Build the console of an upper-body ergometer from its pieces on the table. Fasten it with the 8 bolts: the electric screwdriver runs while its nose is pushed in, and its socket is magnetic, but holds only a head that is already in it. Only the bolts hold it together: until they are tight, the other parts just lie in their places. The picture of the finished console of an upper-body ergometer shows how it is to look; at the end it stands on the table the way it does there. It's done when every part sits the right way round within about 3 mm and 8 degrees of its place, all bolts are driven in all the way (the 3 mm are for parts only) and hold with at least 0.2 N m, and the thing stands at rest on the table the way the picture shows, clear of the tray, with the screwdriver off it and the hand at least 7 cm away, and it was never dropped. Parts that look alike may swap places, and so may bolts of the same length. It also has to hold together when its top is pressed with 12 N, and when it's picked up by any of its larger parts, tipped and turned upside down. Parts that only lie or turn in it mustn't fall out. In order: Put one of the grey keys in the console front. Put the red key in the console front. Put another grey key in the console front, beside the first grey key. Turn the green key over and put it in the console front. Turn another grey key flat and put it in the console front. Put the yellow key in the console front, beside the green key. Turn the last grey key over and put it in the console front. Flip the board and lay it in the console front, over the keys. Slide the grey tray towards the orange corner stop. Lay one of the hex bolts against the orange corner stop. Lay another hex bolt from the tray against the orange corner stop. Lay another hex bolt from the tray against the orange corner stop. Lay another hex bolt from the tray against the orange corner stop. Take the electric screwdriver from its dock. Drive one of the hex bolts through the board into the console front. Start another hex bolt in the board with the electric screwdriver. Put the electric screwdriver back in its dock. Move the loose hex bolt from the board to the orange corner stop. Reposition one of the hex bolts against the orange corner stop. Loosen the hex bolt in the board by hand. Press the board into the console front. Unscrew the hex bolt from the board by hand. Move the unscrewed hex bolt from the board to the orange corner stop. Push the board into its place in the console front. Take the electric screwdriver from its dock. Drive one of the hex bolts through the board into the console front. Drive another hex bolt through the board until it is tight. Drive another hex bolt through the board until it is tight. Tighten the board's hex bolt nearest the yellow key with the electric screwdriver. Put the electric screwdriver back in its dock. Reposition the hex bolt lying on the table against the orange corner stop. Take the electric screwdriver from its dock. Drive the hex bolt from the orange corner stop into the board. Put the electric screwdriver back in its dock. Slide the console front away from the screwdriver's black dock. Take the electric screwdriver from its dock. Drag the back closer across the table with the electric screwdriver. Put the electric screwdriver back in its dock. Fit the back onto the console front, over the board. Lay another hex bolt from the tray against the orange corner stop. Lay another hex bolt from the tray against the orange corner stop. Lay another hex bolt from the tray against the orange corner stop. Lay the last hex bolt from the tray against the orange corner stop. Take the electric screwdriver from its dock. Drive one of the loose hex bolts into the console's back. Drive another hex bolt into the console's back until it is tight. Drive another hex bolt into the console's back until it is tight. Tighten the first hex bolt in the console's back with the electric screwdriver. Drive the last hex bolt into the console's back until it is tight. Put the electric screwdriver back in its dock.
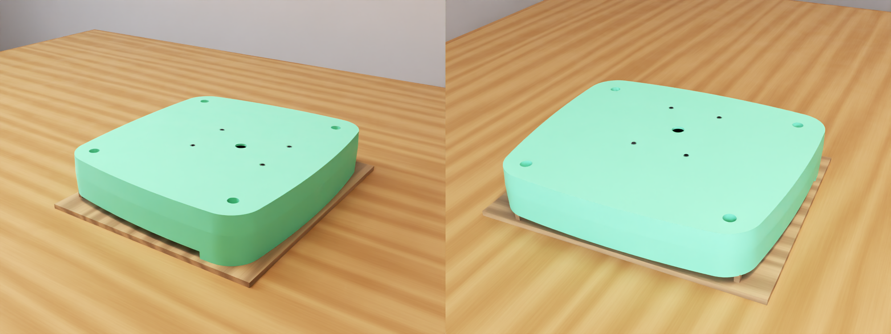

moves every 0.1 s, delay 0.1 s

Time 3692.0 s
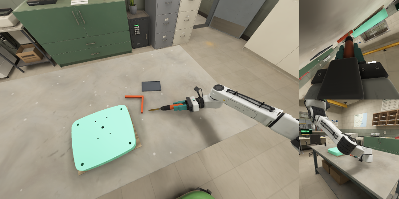C556 R542641325404529500487457410030e627581257 E480556

hold
hold
hold
hold
hold
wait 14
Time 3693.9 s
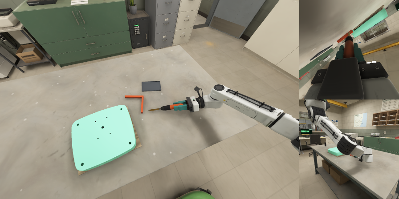C556 R542641325404529500487457410030e627581257 E480556

hold
hold
hold
hold
hold
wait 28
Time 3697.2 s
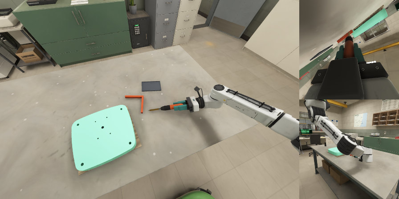C556 R542641325404529500487457410030e627581257 E480556

hold
hold
hold
hold
hold
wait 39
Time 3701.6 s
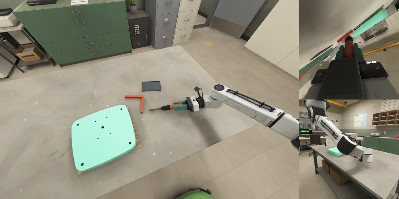C556 R542641325404529500487457410030e627581257 E480556

hold
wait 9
R500498500
R500489500
R499476500
R495463499500496498500e512472509
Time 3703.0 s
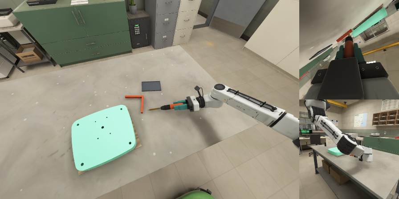C556 R541638325404529500487457411030e627580257 E480556

R490455498501491496500
R485451497502488494500
R483451496502486493500
R482454497503485492500e497453533
R481459498504484491500
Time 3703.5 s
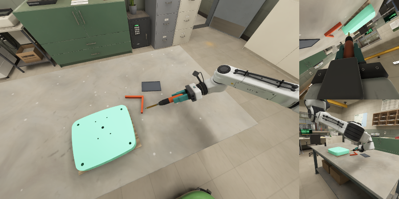C556 R530612327409539483500460408030e627558270 E480556

R480469498504483490500
R479481499505483490500
R478492500506483489500
R478496501506484489500
R476495501507484489500
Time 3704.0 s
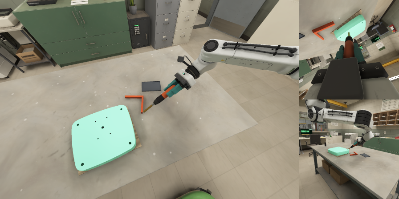C556 R518601327430560461523467409030e615536292 E480556

R475493501507484489500
R473489502508484489500
R473487503509484489500
R471486503510484489500
R469486503511485489500e453469519
